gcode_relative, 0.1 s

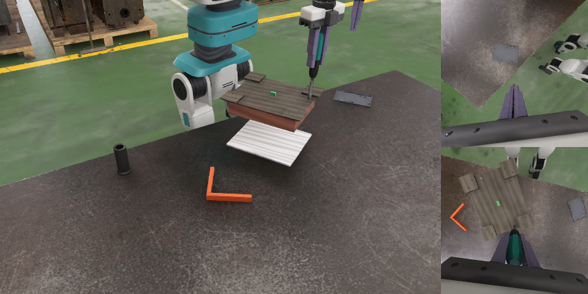R 585 -103 316, 0 0 -100, 13 99 0, 27. L 400 390 262, -1 1 -100, -76 -65 0, 2. Base. Camera 1230 -1032 802, -61 52 -59, 65 76 0

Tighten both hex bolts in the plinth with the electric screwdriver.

T1 G91 G1 X-0.3 Y0.5 Z0.0 A-0.1 B0.2 C5.5 S17.0
T2 G91 G1 X0.0 Y0.0 Z0.0 A0.0 B0.0 C0.0 S0.1
